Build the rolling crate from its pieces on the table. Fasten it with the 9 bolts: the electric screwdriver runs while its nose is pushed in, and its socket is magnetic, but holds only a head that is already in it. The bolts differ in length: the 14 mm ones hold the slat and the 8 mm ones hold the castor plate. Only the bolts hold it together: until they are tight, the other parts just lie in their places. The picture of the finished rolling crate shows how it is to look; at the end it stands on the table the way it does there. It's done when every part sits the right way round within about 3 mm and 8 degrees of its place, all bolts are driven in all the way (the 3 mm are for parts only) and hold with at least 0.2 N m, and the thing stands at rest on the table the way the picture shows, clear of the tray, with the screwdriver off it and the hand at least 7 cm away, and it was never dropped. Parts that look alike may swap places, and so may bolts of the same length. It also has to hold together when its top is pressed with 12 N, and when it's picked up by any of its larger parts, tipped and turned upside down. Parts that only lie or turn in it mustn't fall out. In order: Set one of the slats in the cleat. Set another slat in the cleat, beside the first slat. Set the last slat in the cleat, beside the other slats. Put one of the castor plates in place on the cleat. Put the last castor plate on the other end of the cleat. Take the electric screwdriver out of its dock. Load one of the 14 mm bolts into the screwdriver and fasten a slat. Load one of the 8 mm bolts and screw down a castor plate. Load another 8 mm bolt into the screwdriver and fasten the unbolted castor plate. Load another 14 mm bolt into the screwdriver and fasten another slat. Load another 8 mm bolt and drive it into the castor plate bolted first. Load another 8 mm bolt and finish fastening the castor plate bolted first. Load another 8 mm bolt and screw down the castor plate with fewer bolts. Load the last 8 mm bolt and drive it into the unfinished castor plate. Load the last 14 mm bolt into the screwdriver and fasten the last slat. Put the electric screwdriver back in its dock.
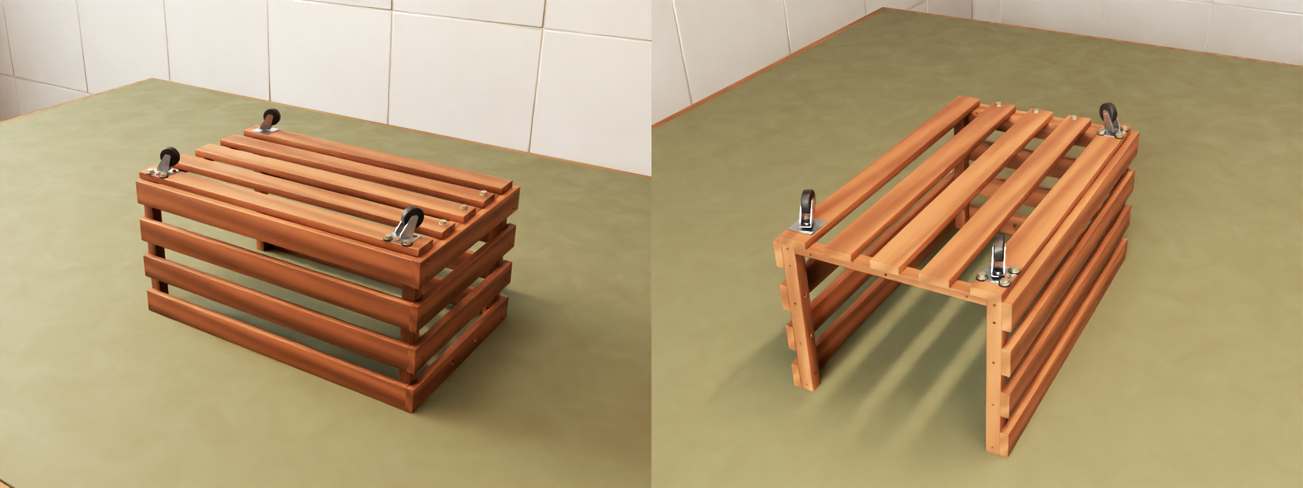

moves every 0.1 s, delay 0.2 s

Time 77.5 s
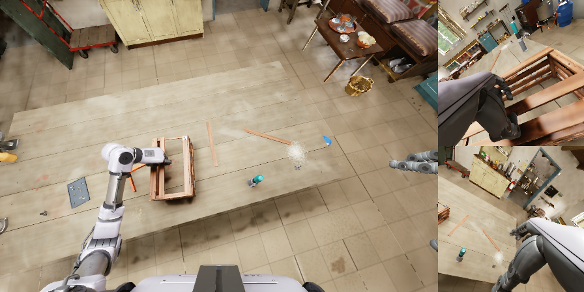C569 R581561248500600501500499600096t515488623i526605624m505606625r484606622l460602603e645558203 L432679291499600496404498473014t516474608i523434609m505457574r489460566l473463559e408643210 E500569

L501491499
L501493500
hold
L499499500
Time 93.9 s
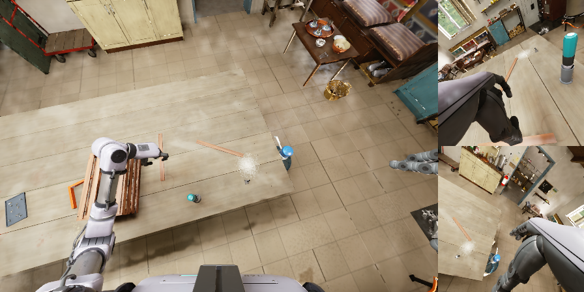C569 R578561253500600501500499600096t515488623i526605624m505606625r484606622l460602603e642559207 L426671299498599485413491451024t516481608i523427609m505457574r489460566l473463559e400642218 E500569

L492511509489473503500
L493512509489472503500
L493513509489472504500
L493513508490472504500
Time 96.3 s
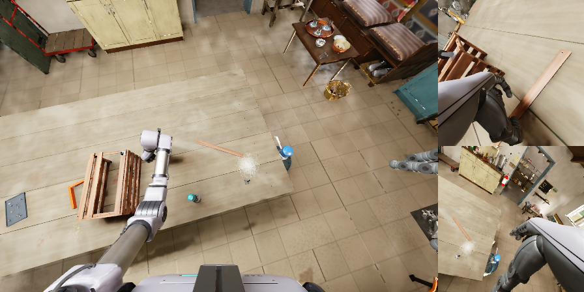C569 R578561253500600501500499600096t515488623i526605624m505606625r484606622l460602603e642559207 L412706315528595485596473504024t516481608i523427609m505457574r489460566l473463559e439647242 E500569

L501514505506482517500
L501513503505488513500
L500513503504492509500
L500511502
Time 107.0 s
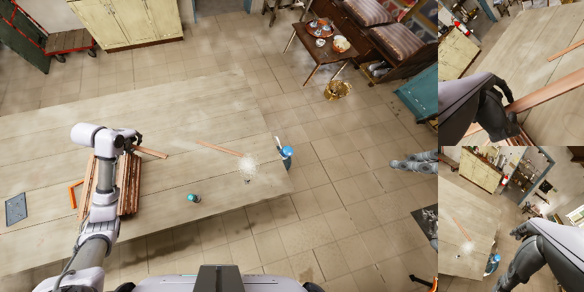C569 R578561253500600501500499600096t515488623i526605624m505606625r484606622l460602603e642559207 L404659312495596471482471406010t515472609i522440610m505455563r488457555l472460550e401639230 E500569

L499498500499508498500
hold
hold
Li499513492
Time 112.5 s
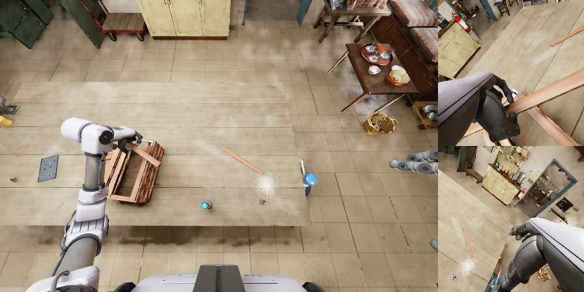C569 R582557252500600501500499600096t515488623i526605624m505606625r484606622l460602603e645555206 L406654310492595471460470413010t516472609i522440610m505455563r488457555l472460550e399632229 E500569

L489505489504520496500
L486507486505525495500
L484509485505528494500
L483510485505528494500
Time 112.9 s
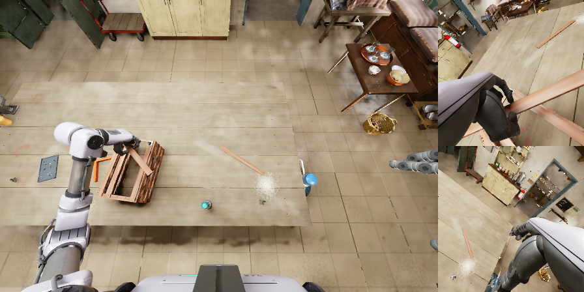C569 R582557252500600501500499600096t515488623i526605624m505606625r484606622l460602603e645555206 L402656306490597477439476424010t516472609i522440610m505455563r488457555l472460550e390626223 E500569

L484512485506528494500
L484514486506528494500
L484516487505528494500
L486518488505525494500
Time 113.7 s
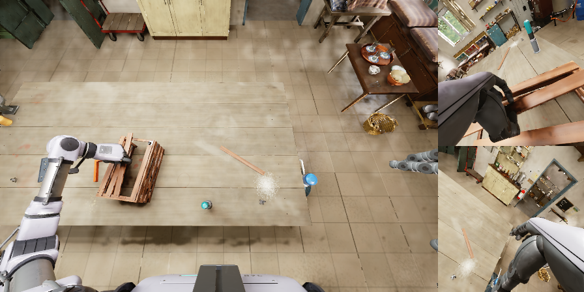C569 R582558252500600501500499600096t515488623i526605624m505606625r484606622l460602603e645555206 L390669295497600498401497488010t516472609i522440610m505455563r488457555l472460550e378614217 E500569

L499511499
L500506500
L500503500
hold
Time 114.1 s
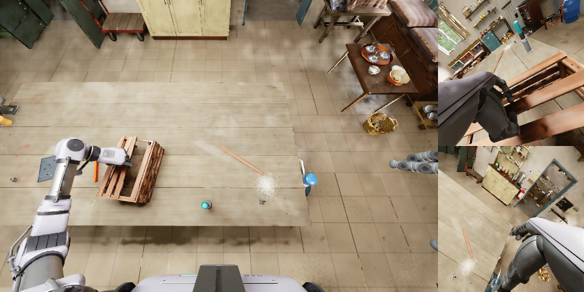C569 R582558252500600501500499600096t515488623i526605624m505606625r484606622l460602603e645555206 L389675294499600500400499495010t516472609i522440610m505455563r488457555l472460550e382618219 E500569

L500501500
hold
hold
hold
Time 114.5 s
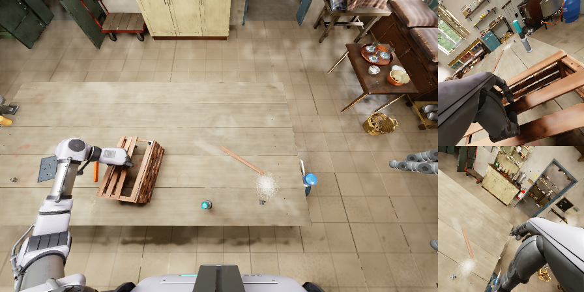C569 R582558252500600501500499600096t515488623i526605624m505606625r484606622l460602603e645555206 L389676294498600500400498495010t516472609i522440610m505455563r488457555l472460550e382619219 E500569

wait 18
Lt502486494
hold
hold
hold
hold
hold
hold
hold
hold
hold
hold
hold
hold
L500500500500501500500
L500501500499502500500
L500503501498502500500
L500503501497502500500
L500503500497502500500
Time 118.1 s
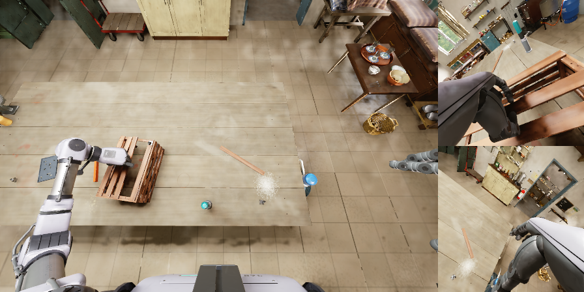C569 R582558252500600501500499600096t515488623i526605624m505606625r484606622l460602603e645555206 L389676294498600499400498496010t515472609i522440610m505455563r488457555l472460550e383619219 E500569

hold
hold
hold
hold
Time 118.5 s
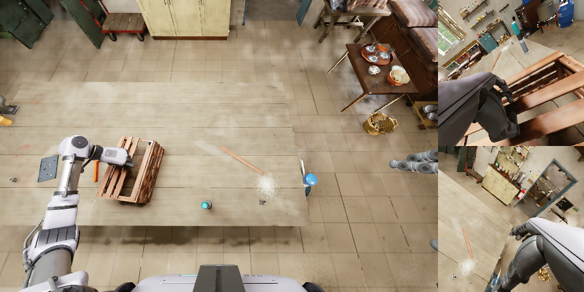C569 R582558252500600501500499600096t515488623i526605624m505606625r484606622l460602603e645555206 L389677294498600496400498498010t515472609i522440610m505455563r488457555l472460550e385622222 E500569

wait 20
L499500501500499500500
hold
L499501500
L500502500
hold
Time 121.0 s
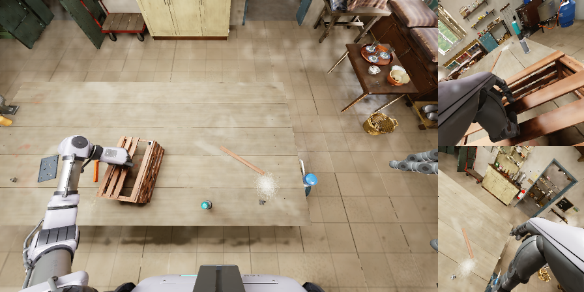C569 R582558252500600501500499600096t515488623i526605624m505606625r484606622l460602603e645555206 L389677294498600496400498497010t515472609i522440610m505455563r488457555l472460550e385621222 E500569

hold
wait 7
Li499512494
hold
hold
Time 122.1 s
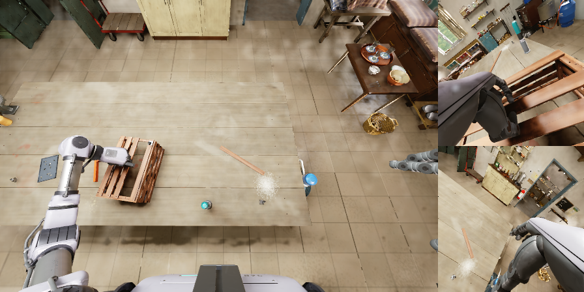C569 R582558252500600501500499600096t515488623i526605624m505606625r484606622l460602603e645555206 L389678294498600496400498497010t515472609i522440610m505455563r488457555l472460550e386622222 E500569

Li499512493
L500501500
hold
hold
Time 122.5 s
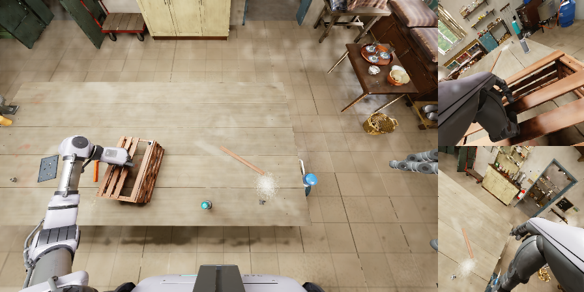C569 R582558252500600501500499600096t515488623i526605624m505606625r484606622l460602603e645555206 L389678294498600496400498497010t516472609i522440610m505455563r488457555l472460550e386622222 E500569

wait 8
Lt502489495i499509495
Lt501496499i500503499
Lt500501500i500499500
hold
Lt500502500i500499500
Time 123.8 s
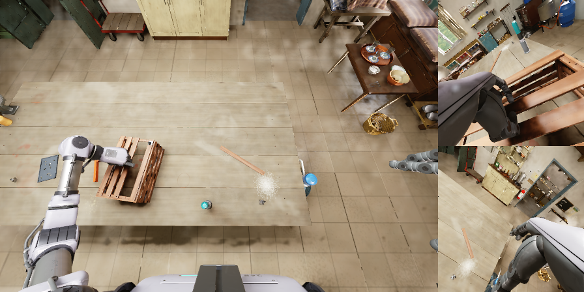C569 R582558252500600501500499600096t515488623i526605624m505606625r484606622l460602603e645555206 L389678294498600496400498497010t516472609i522440610m505455563r488457555l472460550e386622222 E500569

Lt500502500i500498500
Lt500504500i500496500
Lt500503500i501494500m500501505r500502504l500501504
Lt500500499m500502507r500501505l501503505
Li500498499m500502507r500500506l501502506
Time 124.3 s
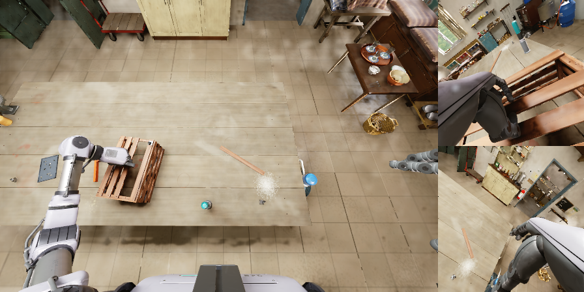C569 R582558252500600501500499600096t515488623i526605624m505606625r484606622l460602603e645555206 L389678294498600496400498497013t516474609i522437610m505455563r488457555l472460550e386622222 E500569

Lm500500506r500501506l500501505
Lt500499500m500500504
L500499500m500499503r500502504l500500502
L500497500m500500502l500500501
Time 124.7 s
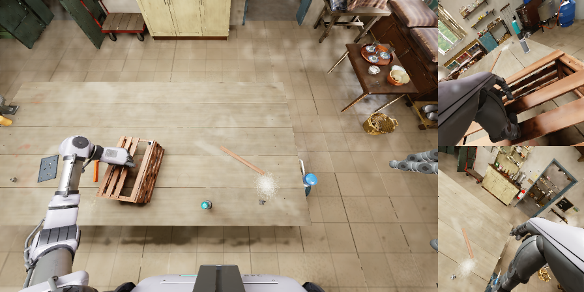C569 R582558252500600501500499600096t515488623i526605624m505606625r484606622l460602603e645555206 L389678294498600496400498497014t516475608i523433610m505457571r488458562l473462557e386622222 E500569

L500496500l500500501
L500494500
L501491500
L500489500
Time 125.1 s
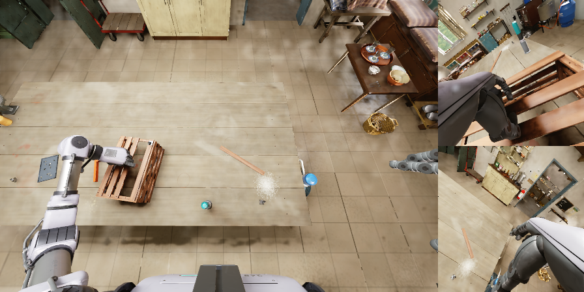C569 R582558252500600501500499600096t515488623i526605624m505606625r484606622l460602603e645555206 L389677294498600496400498497014t516474608i523434609m505457574r489460566l473462559e385621222 E500569

L499488500
L500490500
L501492500
hold
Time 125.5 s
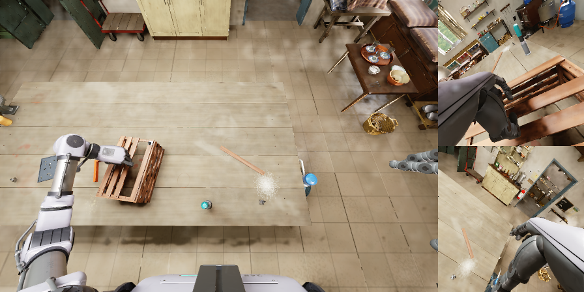C569 R582558252500600501500499600096t515488623i526605624m505606625r484606622l460602603e645555206 L389673294498600496400498497014t516474608i523434609m505457574r489460566l473462559e383619221 E500569

hold
hold
hold
hold
hold
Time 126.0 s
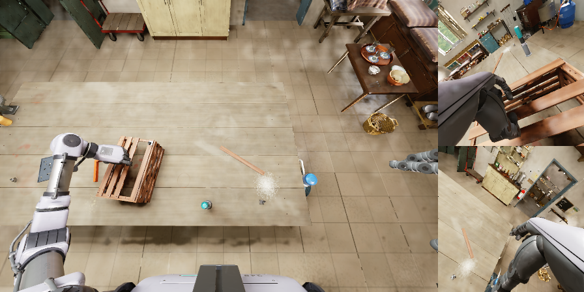C569 R582558252500600501500499600096t515488623i526605624m505606625r484606622l460602603e645555206 L389671294498600496400498497014t516474608i523434609m505457574r489460566l473462559e382618221 E500569

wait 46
L500498500
L499494500
L499492500t500504500i501496500
L499490500t500507500i501493500
L500490500
L500491500
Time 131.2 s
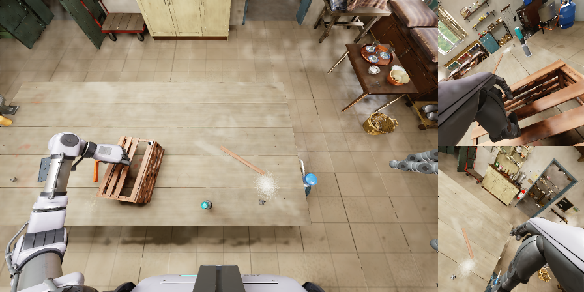C569 R582558252500600501500499600096t515488623i526605624m505606625r484606622l460602603e645555206 L389668294498600496400498497015t516475608i523433609m505457574r489460566l473462559e381617221 E500569

L500494500
L500497500
L500499500
hold
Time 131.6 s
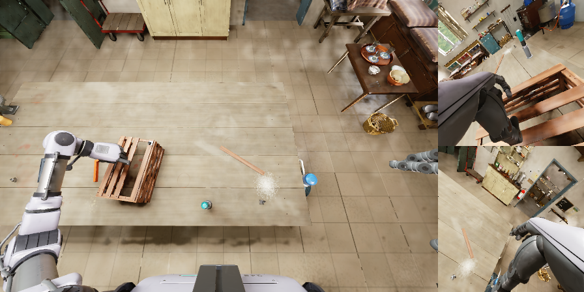C569 R582558252500600501500499600096t515488623i526605624m505606625r484606622l460602603e645555206 L389665294498600496400498497024t516481608i523427609m505457574r489460566l473462559e379614220 E500569

hold
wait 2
B497498495
B490494484
B481489469
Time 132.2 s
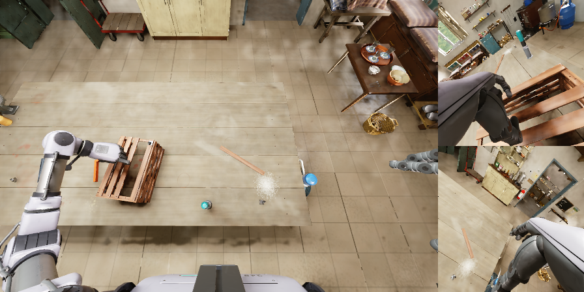C569 R582558252500600501500499600096t515488623i526605624m505606625r484606622l460602603e645555206 L389665294498600496400498497024t516481608i523427609m505457574r489460566l473462559e379614220 E500569

B472484456
B464480444
B458478436
B454476430
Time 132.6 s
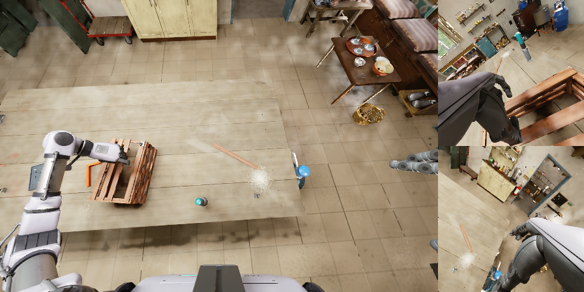C569 R580560247500600501503499600096t515488623i526605624m505606625r484606622l460602603e643557200 L388666295498600496400498500024t516481608i523427609m505457574r489460566l473462559e377616221 E500569

B452475425
B453475427
B456477432
B460479437
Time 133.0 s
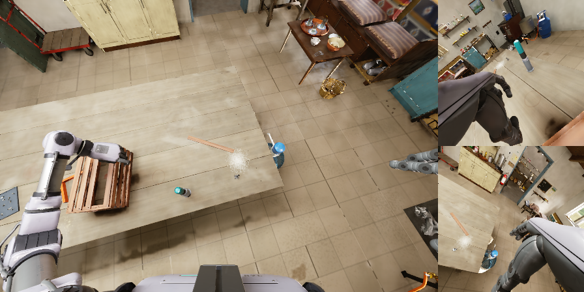C569 R583560244500600501504499600096t515488623i526605624m505606625r484606622l460602603e644558197 L392667294498600496400498501024t516481608i523427609m505457574r489460566l473462559e379617221 E500569

B466481446
B473485457
B481490470
B491495486
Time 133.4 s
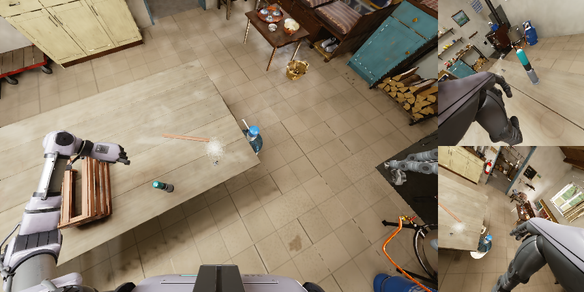C569 R581560248500600501502499600096t515488623i526605624m505606625r484606622l460602603e643557202 L389667295498600496400498499024t516481608i523427609m505457574r489460566l473462559e378616221 E500569

hold
hold
hold
hold
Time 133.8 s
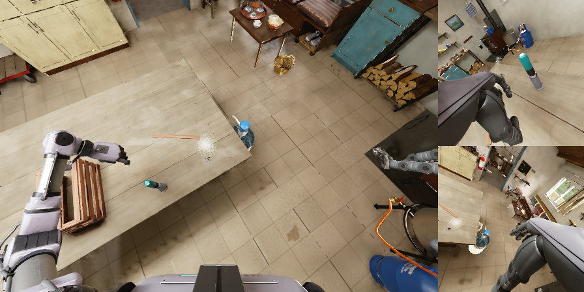C570 R577560248500600501500499600096t515488623i526605624m505606625r484606622l460602603e641558203 L385668291498600496400498498024t516481608i523427609m505457574r489460566l473462559e375617217 E500569

hold
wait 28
L501500502500499500500
L504501506500495500500
L509502512500490500500
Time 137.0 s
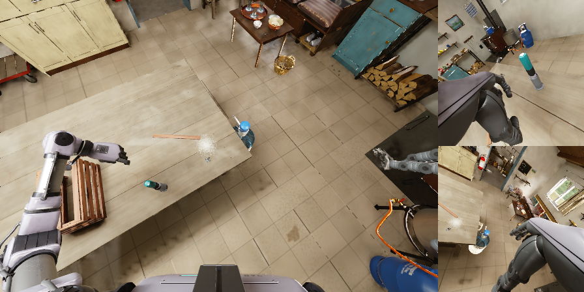C570 R578560248500600501500499600096t515488623i526605624m505606625r484606622l460602603e641558202 L385668291498600496400498498024t516481608i523427609m505457574r489460566l473462559e375617217 E500569

L515503519501484500500
L521503526501478500500
L525503530501473501500
L528504533501471501500
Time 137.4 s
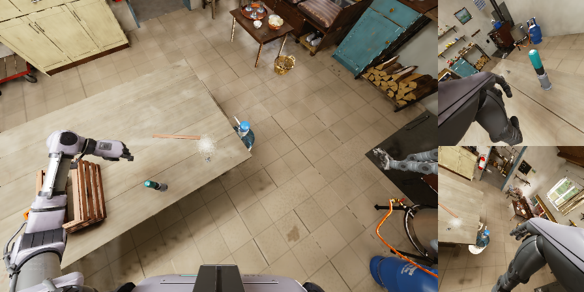C570 R578560248500600501500499600096t515488623i526605624m505606625r484606622l460602603e641558202 L389668296499600496401498484024t516481608i523427609m505457574r489460566l473462559e377620218 E500569

L528505534501471501500
L528507535502470500500
L528509535502470501500
L528511534501470501500
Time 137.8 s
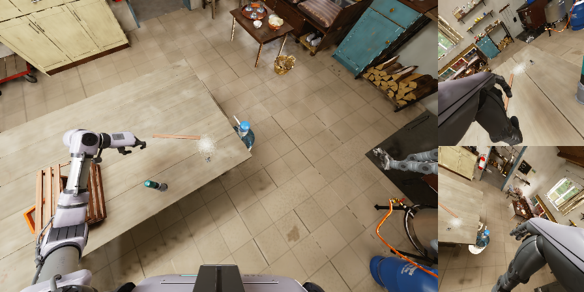C570 R578561248500600501500499600096t515488623i526605624m505606625r484606622l460602603e641558202 L400670310499600496416497446024t516481608i523427609m505457574r489460566l473462559e387629221 E500569

L528512535501471501500
L526515533501471501500
L525518532502471502500
L524523529502474502500
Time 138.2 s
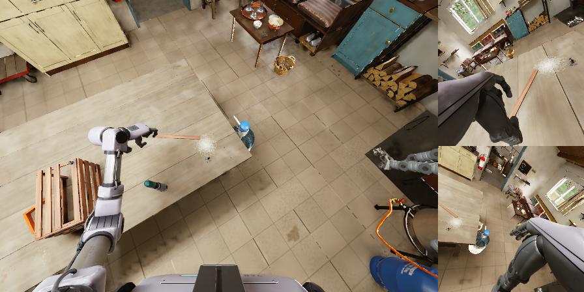C570 R578561248500600501500499600096t515488623i526605624m505606625r484606622l460602603e641558202 L411675325501600497448498415024t516481608i523427609m505457574r489460566l473462559e407641228 E500569

L521530526501477501500
L519537523501479501500
L516543518501483502500
L514547515501486502500
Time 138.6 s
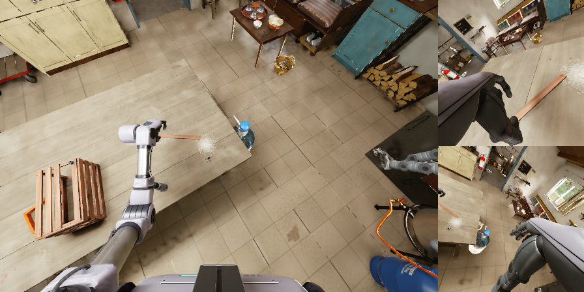C570 R578560248500600501500499600096t515488623i526605624m505606625r484606622l460602603e641558202 L421685338501600499485499401024t516481608i523427609m505457574r489460566l473462559e430646236 E500569

L512547513501488501500
L509541510501491501500
L506533507501494501500
L504524505500496501500
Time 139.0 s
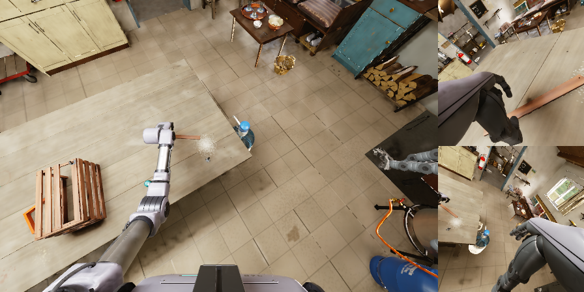C570 R578560248500600501500499600096t515488623i526605624m505606625r484606622l460602603e641558202 L427704345501600499507499400024t516481608i523427609m505457574r489460566l473462559e441644242 E500569

L502515503
L501507501
hold
hold
